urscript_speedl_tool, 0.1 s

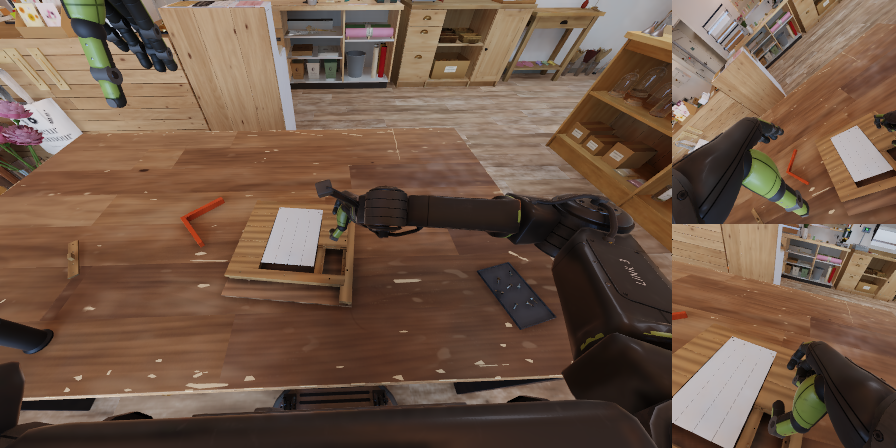R -9 437 366, -44 90 3, 9 1 100, 32, tips 16 14 108, 16 79 109, 6 44 74, -10 40 65, -22 39 59. L -232 95 312, 0 100 0, 3 0 -100, 96, tips 15 12 123, 21 -106 124, 4 -106 125, -13 -107 122, -28 -104 102. Base. Head -2 50. Camera 531, 0 77 64, 100 0 0

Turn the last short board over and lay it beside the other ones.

speedl(in_tool([0.084, -0.056, -0.177, 0.00, 0.00, 0.00]), a=5) # right
rq_move(170) # right
set_thumb([0.000, 0.000, 0.000]) # right
set_index([0.000, 0.000, 0.000]) # right
set_middle([0.000, 0.000, 0.000]) # right
set_ring([0.000, 0.000, 0.000]) # right
set_little([0.000, 0.000, 0.000]) # right
speedl(in_tool([0.000, 0.000, 0.000, 0.00, 0.00, 0.00]), a=5) # left
rq_move(0) # left
set_thumb([0.000, 0.000, 0.000]) # left
set_index([0.000, 0.000, 0.000]) # left
set_middle([0.000, 0.000, 0.000]) # left
set_ring([0.000, 0.000, 0.000]) # left
set_little([0.000, 0.000, 0.000]) # left
set_base([0.000, 0.000, 0.00])
set_head([0.00, 0.00])
